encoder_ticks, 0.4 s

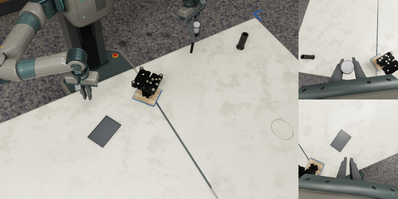R joints 97 51 -80 106 -81 104 -82, 573 -302 964, 0 0 -100, -67 -74 0, 12. L joints 108 47 -82 108 -91 98 -113, 633 267 1050, 34 4 -94, 13 -99 0, 33. Torso joints 578. Base. Camera 1322 -527 2128, -42 32 -85, 59 81 1
3157,2631,1143,3250,1128,3235,1116,12,3274,2584,1112,3272,1010,3164,768,33,578,0,0,2048

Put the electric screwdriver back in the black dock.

3159,2630,1143,3248,1130,3237,1116,12,3273,2688,1097,3214,988,3157,645,18,576,0,0,2048
